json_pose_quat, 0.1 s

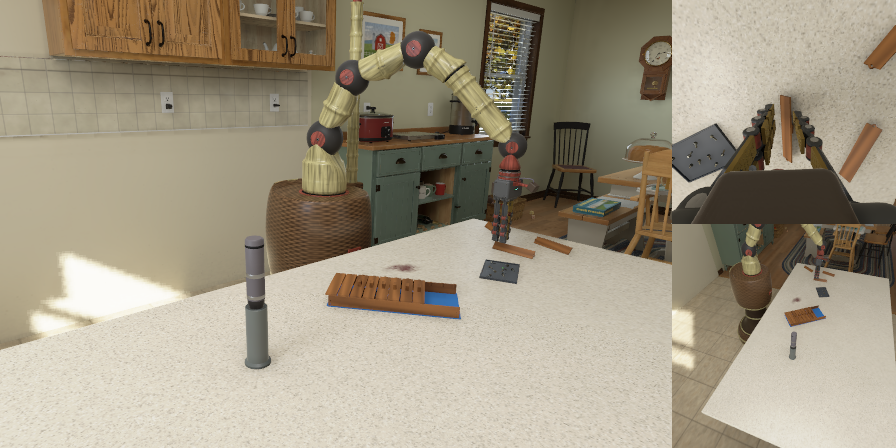R 589 278 52, 0 1 -100, -3 100 1, 28. Base. Camera 1307 -1064 474, -72 64 -27, 66 75 2
{"arm": {"position": [0.589, 0.278, 0.052], "rotation": [0.002, -0.013, 1.000, 0.003], "gripper": 0.028}, "base": [0.000, 0.000, 0.000]}

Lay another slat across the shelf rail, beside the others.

{"arm": {"position": [0.589, 0.280, 0.047]}}
